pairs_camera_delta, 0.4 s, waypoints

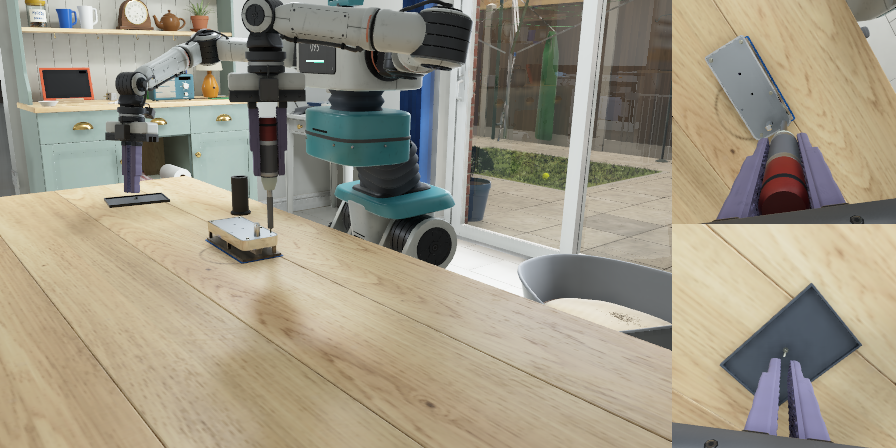R -518 -91 1576, -4 99 12, 92 8 -37, 10. L -120 -99 1108, 0 96 26, 98 -5 19, 31. Base. Camera 1112, 0 -97 -26

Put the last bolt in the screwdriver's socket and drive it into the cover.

R: position x=-1 y=+8 z=+3 rotation rx=+0.8 ry=+1.1 rz=+0.8 grip=+1 | L: position x=+0 y=-1 z=+0 rotation rx=+0.0 ry=-0.1 rz=-0.1 grip=-31 | base forward=+0 left=+0 turn_left=+0.0
